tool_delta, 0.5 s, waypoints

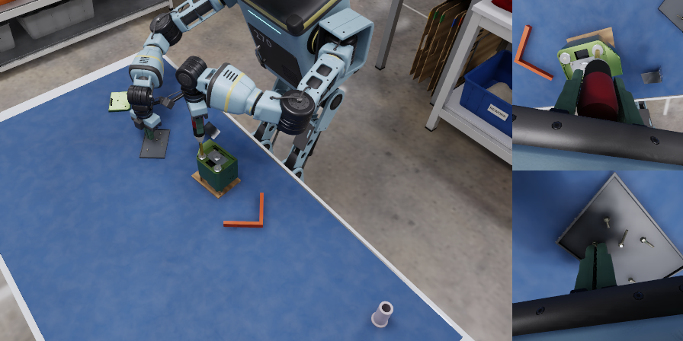R -401 1314 1223, 0 100 1, 82 0 -57, 2. L -175 1045 1019, 0 100 -1, -32 0 95, 37. Base. Camera 1329, 1 78 63, 100 -1 0

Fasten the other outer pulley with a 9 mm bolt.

R500500500500500500498 L500500508500500500490
